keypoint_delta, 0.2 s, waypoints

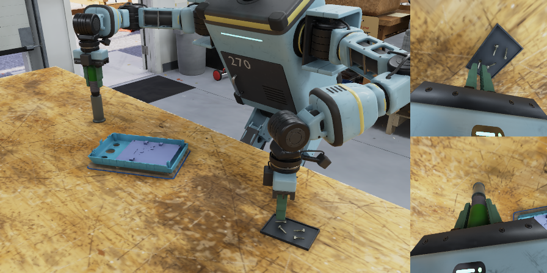R -401 451 1380, 0 100 0, 97 0 -26, 34. L 170 564 760, 0 100 0, -17 0 -99, 9. Base. Camera 597, 0 44 90, 100 1 0

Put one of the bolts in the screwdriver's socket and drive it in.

R500500500510500497490500503 L499505500500500496500500504
